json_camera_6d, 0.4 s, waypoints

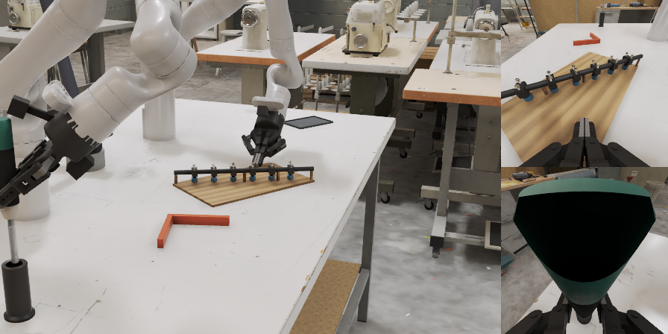R -360 33 1015, -75 65 5, -21 -31 93, 30. L 20 -20 1784, -25 79 -56, -95 -10 29, 0. Camera 1326, 1 -95 -31
{"right": {"position": [-0.360, 0.033, 1.015], "rotation": [-0.622, -0.691, -0.368, -0.209, -0.306, 0.929], "gripper": 0.030}, "left": {"position": [0.020, -0.020, 1.784], "rotation": [-0.167, -0.608, -0.776, -0.953, -0.103, 0.286], "gripper": 0.000}}

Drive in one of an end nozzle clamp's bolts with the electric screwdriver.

{"right": {"position": [-0.345, -0.001, 1.026], "rotation": [-0.678, -0.659, -0.326, -0.154, -0.306, 0.940], "gripper": 0.000}, "left": {"position": [0.019, -0.010, 1.788], "rotation": [-0.166, -0.594, -0.787, -0.953, -0.107, 0.283], "gripper": 0.000}}
